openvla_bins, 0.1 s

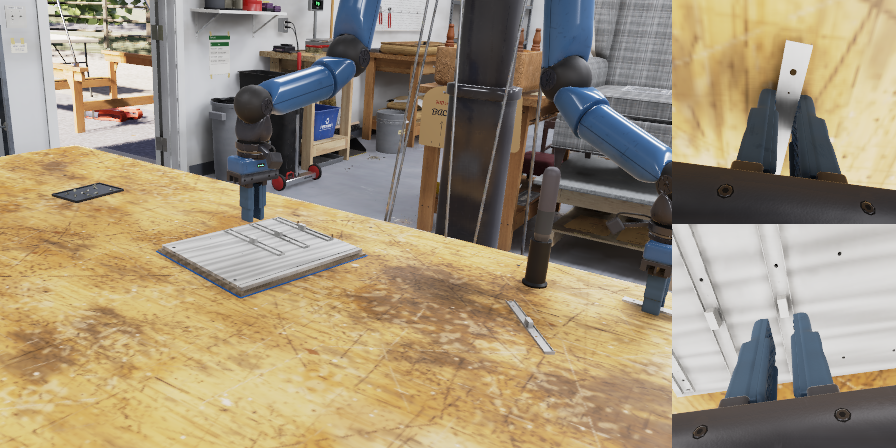R -171 -20 1308, -5 95 32, -70 19 -68, 17. L 563 143 1131, -5 95 32, 64 -22 74, 15. Base. Camera 1244, 5 -95 -32

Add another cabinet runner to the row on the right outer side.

128 128 128 128 128 128 135 128 128 128 128 128 128 1 128 128 128
